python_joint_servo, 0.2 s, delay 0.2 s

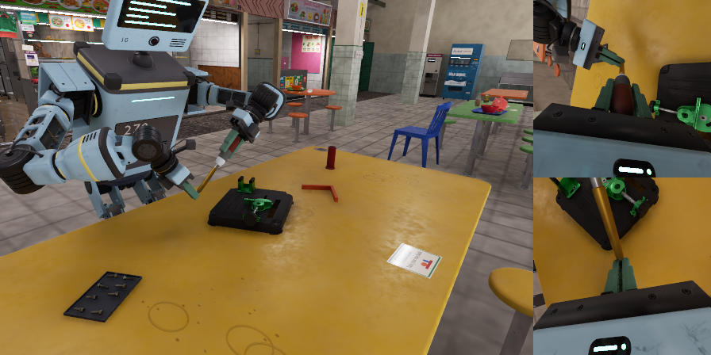R joints 84 43 -56 103 -93 74 -31, 525 -132 146, 9 57 -81, 99 -17 -1, 4. L joints 109 25 -73 83 112 -70 60, 543 -13 255, -12 -70 -71, -16 72 -68, 30. Torso joints 405. Base. Camera 1229 -688 529, -58 74 -35, 78 63 3
right.servo_j([1.468, 0.759, -0.979, 1.798, -1.621, 1.284, -0.533])
right.gripper.move(0.004)
left.servo_j([1.895, 0.431, -1.271, 1.450, 1.952, -1.219, 1.055])
left.gripper.move(0.030)
torso.move(0.405)
base.move(0.000, 0.000, 0.000)

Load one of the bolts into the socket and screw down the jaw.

right.servo_j([1.470, 0.756, -0.978, 1.801, -1.620, 1.283, -0.529])
right.gripper.move(0.000)
left.servo_j([1.846, 0.422, -1.199, 1.454, 1.898, -1.257, 0.523])
left.gripper.move(0.001)
